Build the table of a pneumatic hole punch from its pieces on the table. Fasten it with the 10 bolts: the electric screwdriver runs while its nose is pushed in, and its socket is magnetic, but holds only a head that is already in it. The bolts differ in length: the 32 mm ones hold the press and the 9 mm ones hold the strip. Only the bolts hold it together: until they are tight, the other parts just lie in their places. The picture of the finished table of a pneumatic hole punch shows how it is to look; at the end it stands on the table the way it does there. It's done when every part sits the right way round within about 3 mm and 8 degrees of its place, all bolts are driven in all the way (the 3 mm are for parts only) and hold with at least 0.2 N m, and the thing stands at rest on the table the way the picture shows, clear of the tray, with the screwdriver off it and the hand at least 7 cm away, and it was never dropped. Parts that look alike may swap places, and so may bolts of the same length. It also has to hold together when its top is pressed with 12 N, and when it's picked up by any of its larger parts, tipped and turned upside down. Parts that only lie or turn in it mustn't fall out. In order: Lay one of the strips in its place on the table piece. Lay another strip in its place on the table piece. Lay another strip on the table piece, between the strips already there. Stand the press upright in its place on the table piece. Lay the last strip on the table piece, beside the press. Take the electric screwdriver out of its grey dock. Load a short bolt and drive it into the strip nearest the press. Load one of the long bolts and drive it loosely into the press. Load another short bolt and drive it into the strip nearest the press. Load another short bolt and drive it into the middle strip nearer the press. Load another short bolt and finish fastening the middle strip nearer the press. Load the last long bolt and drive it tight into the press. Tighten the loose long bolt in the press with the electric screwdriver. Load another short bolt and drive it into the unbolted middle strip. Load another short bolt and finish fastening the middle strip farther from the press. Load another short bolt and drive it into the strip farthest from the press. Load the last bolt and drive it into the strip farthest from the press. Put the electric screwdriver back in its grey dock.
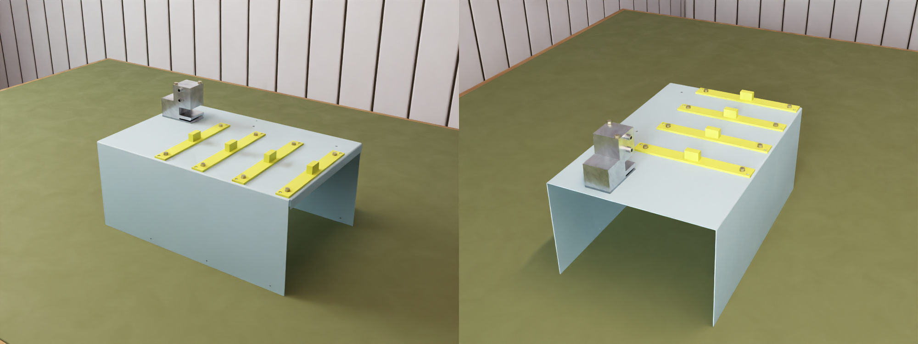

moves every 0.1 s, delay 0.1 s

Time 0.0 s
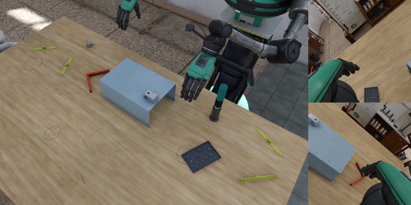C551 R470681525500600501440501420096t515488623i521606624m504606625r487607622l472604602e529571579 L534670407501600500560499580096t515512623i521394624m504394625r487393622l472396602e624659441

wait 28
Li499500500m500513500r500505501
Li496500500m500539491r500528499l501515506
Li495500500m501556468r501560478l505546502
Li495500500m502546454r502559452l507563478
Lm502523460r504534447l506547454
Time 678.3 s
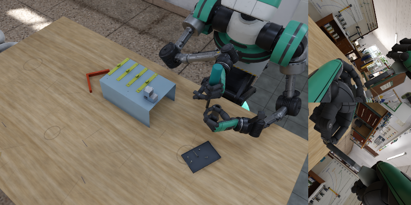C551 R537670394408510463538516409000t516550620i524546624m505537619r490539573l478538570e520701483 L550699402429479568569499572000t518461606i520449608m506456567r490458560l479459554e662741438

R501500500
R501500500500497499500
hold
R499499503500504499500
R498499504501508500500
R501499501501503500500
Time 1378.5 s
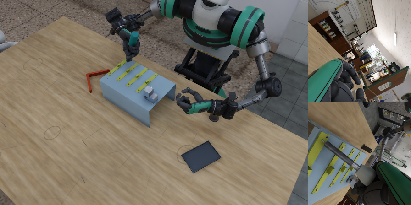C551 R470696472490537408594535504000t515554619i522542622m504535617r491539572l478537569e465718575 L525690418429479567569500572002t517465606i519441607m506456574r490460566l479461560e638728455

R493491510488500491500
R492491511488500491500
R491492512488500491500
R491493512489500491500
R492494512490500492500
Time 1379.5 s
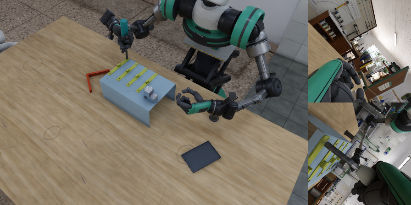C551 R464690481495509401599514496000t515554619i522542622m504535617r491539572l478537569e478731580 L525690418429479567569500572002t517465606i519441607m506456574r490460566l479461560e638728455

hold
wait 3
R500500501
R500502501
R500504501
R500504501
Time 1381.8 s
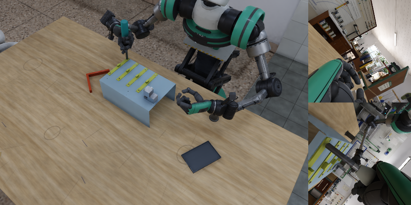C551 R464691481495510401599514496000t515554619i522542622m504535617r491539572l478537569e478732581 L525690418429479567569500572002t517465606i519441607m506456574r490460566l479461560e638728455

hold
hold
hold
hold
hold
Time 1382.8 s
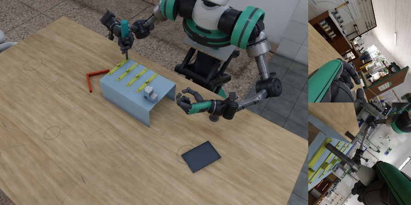C551 R465691481495510401599514496000t515554619i522542622m504535617r491539572l478537569e478732581 L525690418429479567569500572002t517465606i519441607m506456574r490460566l479461560e638728455

hold
hold
R500503502
hold
R500503501
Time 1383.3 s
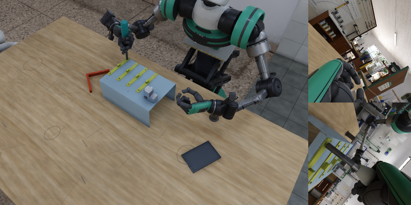C551 R465691481495510401599514496000t515554619i522542622m504535617r491539572l478537569e478732581 L525690418429479567569500572002t517465606i519441607m506456574r490460566l479461560e638728455

hold
hold
R499503501
hold
hold
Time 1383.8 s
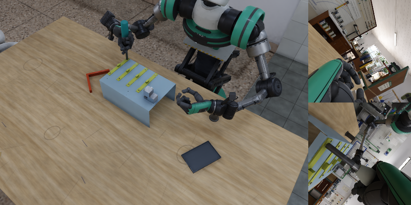C551 R465691481495510401599514497000t515554619i522542622m504535617r491539572l478537569e478732581 L525690418429479567569500572002t517465606i519441607m506456574r490460566l479461560e638728455

hold
Re516516476
Re516516476
R500501502e515515475
R500499502
R500496502
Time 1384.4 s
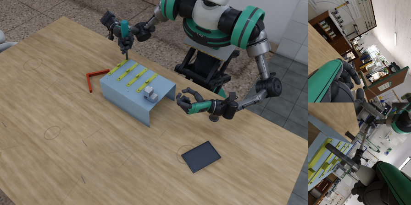C551 R465691481495509401599514497000t515554619i522542622m504535617r491539572l478537569e480734577 L525690418429479567569500572002t517465606i519441607m506456574r490460566l479461560e638728455

R500493502
R500490502
R501486502
R501489501
hold
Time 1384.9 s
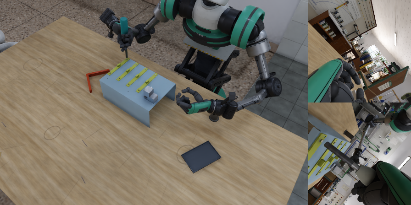C551 R464688482495510401599514496000t515554619i522542622m504535617r491539572l478537569e480734573 L524690418429479567569500572002t517465606i519441607m506456574r490460566l479461560e638728455

hold
hold
hold
hold
hold
hold
hold
hold
hold
hold
hold
hold
hold
hold
hold
hold
hold
hold
hold
hold
hold
hold
hold
hold
hold
hold
hold
Ri493484490
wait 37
B499502500
B497507500
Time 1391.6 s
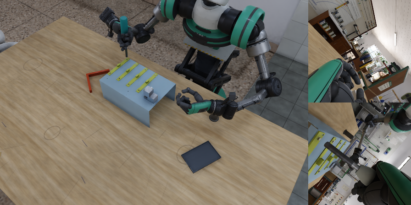C551 R464687481495510401599514496000t515554619i522542622m504535617r491539572l478537569e479733573 L525690418429479567569500572002t517465606i519441607m506456574r490460566l479461560e638728455

B495513500
B493519500
B491525500
B488531500
B486537500
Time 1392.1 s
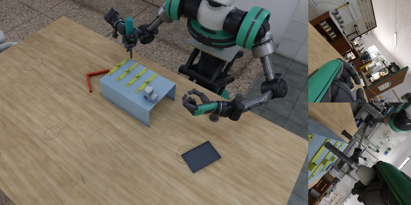C551 R472687479495510401599514497000t515554619i522542622m504535617r491539572l478537569e487733571 L532690416429479567569500572002t517465606i519441607m506456574r490460566l479461560e646728453

B484542500
B483546499
B481549499
B480552500
Rt508520488 B479555500
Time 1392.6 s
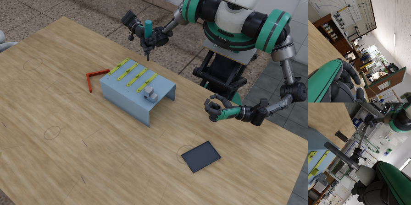C551 R494687473495510401599514496000t515554619i522542622m504535617r491539572l478537569e509733564 L555690410429479567569500572002t517465606i519441607m506456574r490460566l479461560e669728446

B479557500
B478558500
B478558500
B478557499
B479556499
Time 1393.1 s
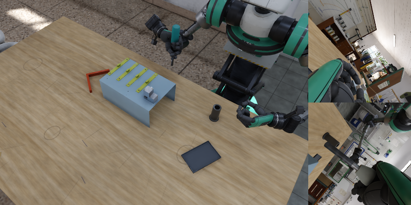C551 R525687464495510401599514496000t515554619i522542622m504535617r491539572l478537569e540733556 L585690401429479567569500572002t517465606i519441607m506456574r490460566l479461560e699728438

B480554500
B481551500
B482548500
B483544500
B485539500
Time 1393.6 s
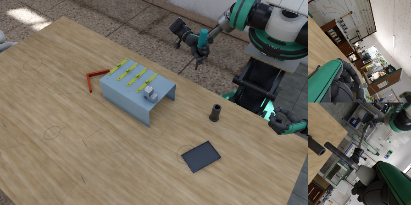C551 R553686456495510401599514496000t515554619i522542622m504535617r491539572l478537569e568733548 L613690393429479568569500572002t517465606i519441607m506456574r490460566l479461560e727728429

B487534500
B489529499
B491523500
B494517500
B496510500
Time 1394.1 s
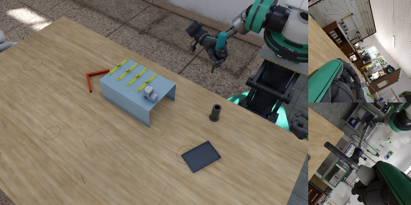C551 R570686452495510401599514496000t515554619i522542622m504535617r491539572l478537569e585733543 L630690388429479568569500572002t517465606i519441607m506456574r490460566l479461560e744728425

hold
hold
hold
hold
hold
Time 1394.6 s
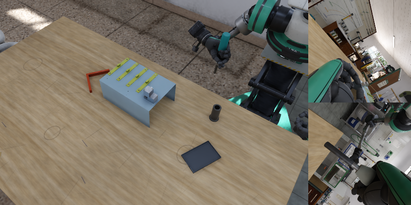C551 R572687451495510401599514496000t515554619i522542622m504535617r491539572l478537569e588733542 L632690388429479568569500572002t517465606i519441607m506456574r490460566l479461560e747728424

hold
hold
hold
hold
hold
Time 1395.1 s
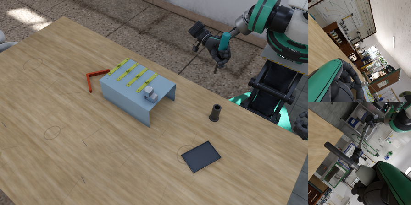C551 R573687451495510401599514496000t515554619i522542622m504535617r491539572l478537569e588733542 L633690387429479568569500572002t517465606i519441607m506456574r490460566l479461560e746728424

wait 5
R500494499
R500490497
R499493486502501501500
R497500474504502502500
R496509463504503502500
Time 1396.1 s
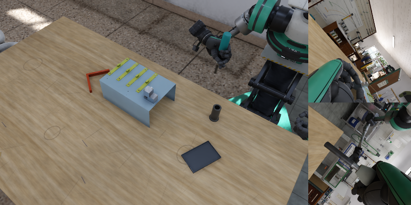C551 R572685447494511401599515496000t515554619i522542622m504535617r491539572l478537569e585732541 L633690388429479568569500572002t517465606i519441607m506456574r490460566l479461560e746728424

R495516458504503502500
R495520456505503503500
R496520456505503503500
R497520460504503503500
R498519466503503502500
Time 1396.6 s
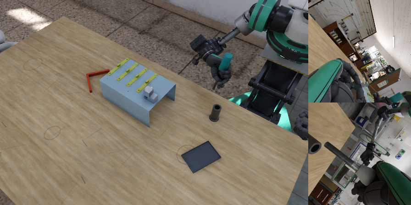C551 R569693427489518402598519493000t515554619i522542622m504535617r491539572l478537569e582728530 L632690387429479568569500572002t517465606i519441607m506456574r490460566l479461560e746728424

R498516478503503502500
R499512489
R499507497
hold
hold
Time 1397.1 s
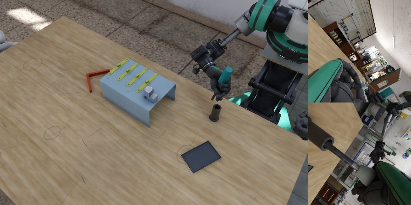C551 R568701417485520403597522490000t515554619i522542622m504535617r491539572l478537569e582728525 L632690387429479568569500572002t517465606i519441607m506456574r490460566l479461560e746728424

hold
hold
hold
hold
Ri493484491
hold
hold
Ri492481489
hold
hold
hold
hold
hold
Rt509520488
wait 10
R502499499499500499500
R506498495497500497500
R510499491494500495500
R511504489492500495500
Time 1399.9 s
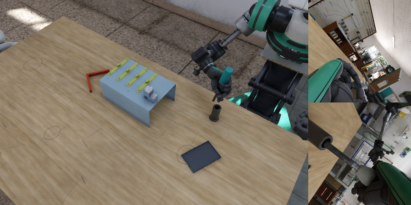C551 R569701415486517403598519489000t515554619i523543623m504535617r491539572l478537569e583729525 L632690388429479568569500572002t517465606i519441607m506456574r490460566l479461560e746728424

R510512491493500495500
R505518496
R502521500
R500523501
R501523500
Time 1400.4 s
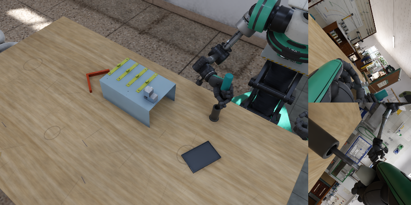C551 R572709412486509401598513488000t515554619i523543623m504535617r491539572l478537569e590735525 L632690387429479568569500572002t517465606i519441607m506456574r490460566l479461560e746728424

R501522500
R502519500
R501517500
R500513500
R500507500
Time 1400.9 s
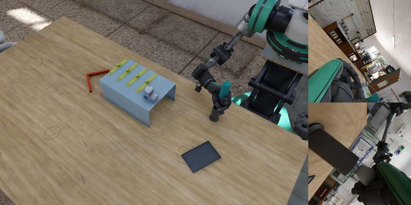C551 R572719412486509401598513488000t515554619i523543623m504535617r491539572l478537569e594738527 L633690387429479568569500572002t517465606i519441607m506456574r490460566l479461560e746728424

hold
hold
Rt509519488
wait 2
R499499500i492482488
R499501500
hold
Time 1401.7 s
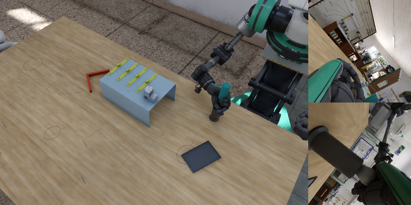C551 R572721412486510401598513488000t515554619i522542622m504535617r491539572l478537569e594738527 L633690387429479568569500572002t517465606i519441607m506456574r490460566l479461560e746728424

R501502501i493484490
R501503501
R501504501
R500499500
hold
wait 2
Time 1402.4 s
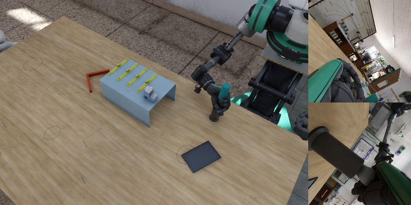C551 R572721412487510401598513488000t515554619i522542622m504535617r491539572l478537569e594738527 L633690387429479568569500572002t517465606i519441607m506456574r490460566l479461560e746728424

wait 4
R500499500
hold
hold
R502499500
R502499501
R502499502
R500499503
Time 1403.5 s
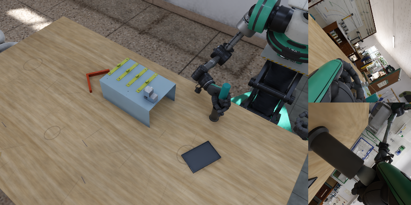C551 R572721412486510401598513488000t515554619i522542622m504535617r491539572l478537569e595738527 L632690387429479568569500572002t517465606i519441607m506456574r490460566l479461560e746728424

R499499503
R498499502
R497499500
R498499498
hold
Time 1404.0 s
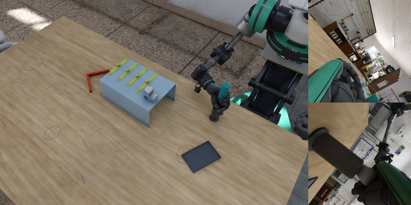C551 R571721412486510401598513488000t515554619i522542622m504535617r491539572l478537569e594738528 L633690387429479568569500572002t517465606i519441607m506456574r490460566l479461560e746728424

R502499498
R503499499
R504500501
R504501502
R503502502
R501503502
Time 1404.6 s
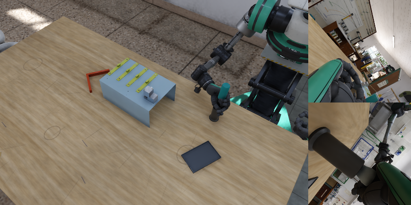C551 R572721412487510401598513488000t515554619i522542622m504535617r491539572l478538569e594738528 L632690388429479568569500572002t517465606i519441607m506456574r490460566l479461560e746728424

R501504501
R501504499
R502503499
hold
R503503499
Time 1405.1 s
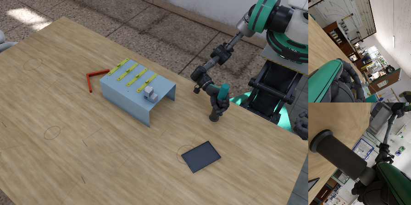C551 R571723412487510401598513488000t515554619i522542622m504535617r491539572l478538569e594738528 L632690388429479568569500572002t517465606i519441607m506456574r490460566l479461560e746728424

R502499500
hold
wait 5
Rt509517490i494487492m500498499r500500496l501501493
Rt506504499i499499500m501505503r499500498l501501494
Rt502480507i503529507m502530511r499502518l502499503
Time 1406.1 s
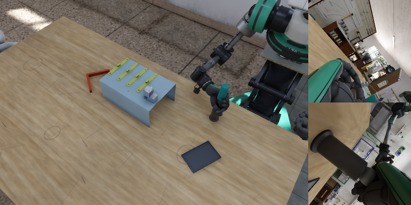C551 R571723412487510401598513488000t515554619i522542622m505535617r491539572l478537569e595738528 L632690388429479568569500572002t517465606i519441607m506456574r490460566l479461560e746728424

Rt500454508i500554504m502554511r497524543l500509526
Rt496438505i500554502m501565508r495555548l495537539
R502500499t498437504i497546499m501556508r498564530l491562527
Rt500469495i497519495m497521498r500540508l492554508
R500500500500500500500t502488497m498510498r502515499l498529495
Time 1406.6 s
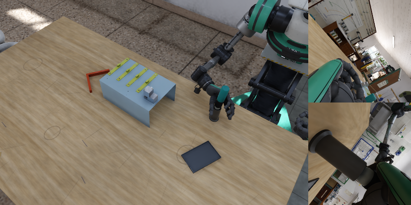C551 R572723412487510401598513488083t513499626i523597627m506596627r486587624l474572609e595738528 L633690387429479568569500572002t517465606i519441607m506456574r490460566l479461560e747728424

Rr501507498l501509496
Rr500506499l501505497
hold
Rm500501500
R501499505
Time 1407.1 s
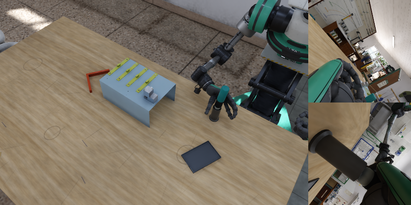C551 R572723412487510401598513488096t515487623i521601626m504606625r488607622l472603603e595738528 L633690388429479568569500572002t517465606i519441607m506456574r490460566l479461560e746728424

R502499511
R502498520
R502498526499500500500
R502498528
R502499527
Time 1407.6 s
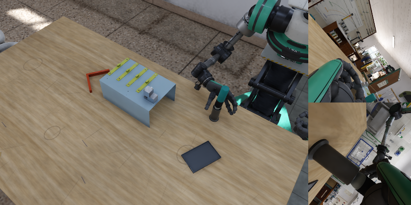C551 R573722419487510401598513488096t515487623i521601626m504606626r487607622l472604602e596740534 L633690387429479568569500572002t517465606i519441607m506456574r490460566l479461560e746728424

R504497527
R505495528
R504488528
R503482526
R503476523
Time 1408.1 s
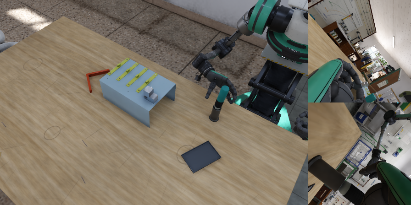C551 R575720434486509401598513488096t515487623i521601626m504606626r487607622l472604602e599741546 L633690388429479568569500572002t517465606i519441607m506456574r490460566l479461560e746728424

R502473520
R501476515
R501483509
R501491504
hold
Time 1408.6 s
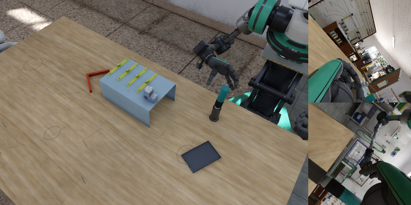C551 R576708443487509401598513488096t515487623i521601626m504606626r487607622l472604602e598739551 L633690388429479568569500572002t517465606i519441607m506456574r490460566l479461560e746728424

hold
hold
hold
hold
hold
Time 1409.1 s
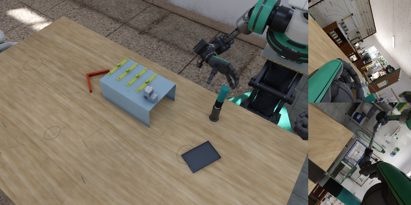C551 R576707443487509401598513488096t515487623i521601626m504606626r487607622l472604602e598739551 L633690388429479568569500572002t517465606i519441607m506456574r490460566l479461560e746728424

hold
hold
hold
hold
hold
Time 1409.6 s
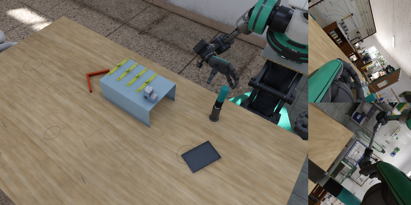C551 R576707443487509401598513488096t515487623i521601626m504606626r487607622l472604602e598739551 L633690388429479568569500572002t517465606i519441607m506456574r490460566l479461560e746728424

done
